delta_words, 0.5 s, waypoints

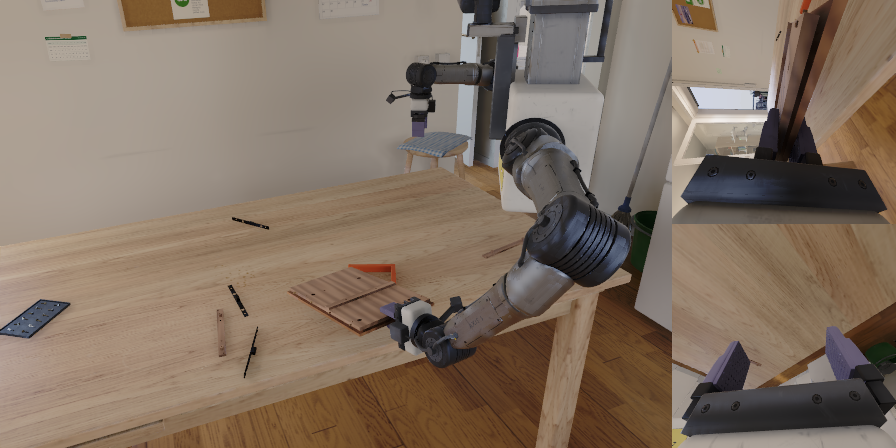R 256 472 1691, 0 100 0, 24 0 97, 94. L 86 646 904, -53 19 82, 8 98 -17, 16. Base. Camera 763, -2 43 90, 100 4 0

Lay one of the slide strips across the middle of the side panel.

R right 0 tipaway 0 L right 11 down 58 away 9 tipaway 6 cw 1 tipleft 2 close 15 B500500500
